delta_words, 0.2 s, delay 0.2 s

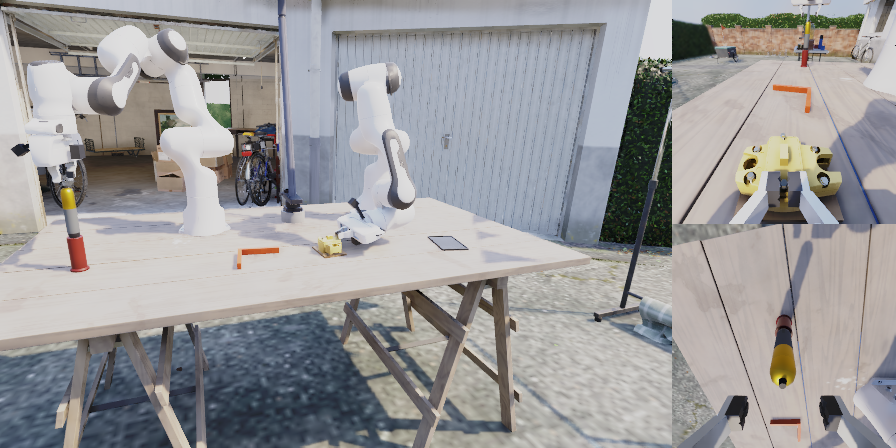R -725 176 1035, 0 100 -1, -18 1 98, 60. L 22 389 1237, -89 19 -42, -43 -1 90, 6. Camera 448, 1 28 96, 100 -2 0

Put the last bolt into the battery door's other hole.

R down 9 near 1 L down 1 tipaway 0 close 6
